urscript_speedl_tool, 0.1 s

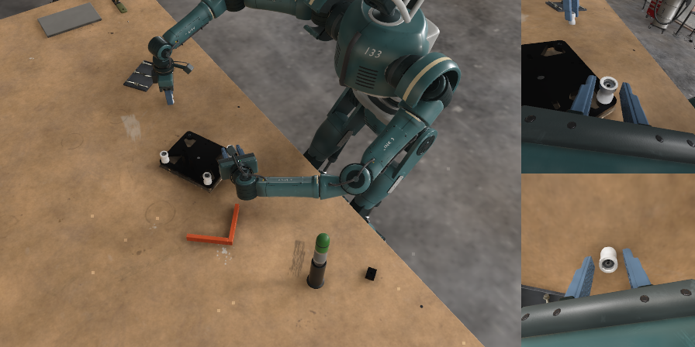R -320 1227 1319, 0 100 1, 13 1 -99, 43. L -93 1201 1044, -26 31 92, 96 0 27, 36. Base. Camera 1256, 0 78 62, 100 0 0

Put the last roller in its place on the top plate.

speedl(in_tool([-0.008, 0.002, 0.026, 0.00, 0.00, 0.00]), a=5) # right
rq_move(156) # right
speedl(in_tool([0.083, 0.000, -0.025, 0.00, 0.00, 0.00]), a=5) # left
rq_move(171) # left
set_base([0.000, 0.000, 0.00])
